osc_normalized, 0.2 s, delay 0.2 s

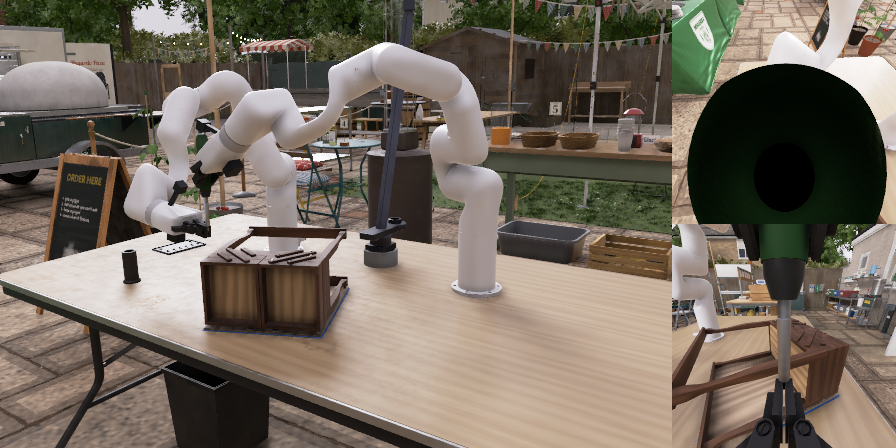R 480 -218 178, 0 99 -13, 100 0 0, 2. L 481 -185 314, -7 -77 -63, -100 8 0, 29. Camera 1466 958 544, -77 -59 -23, -60 80 -3

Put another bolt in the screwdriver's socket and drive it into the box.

[-0.005, 0.000, -0.004, 0.000, 0.000, 0.000, 0.62, 0.000, 0.000, 0.000, 0.000, 0.000, 0.000, 1.00]
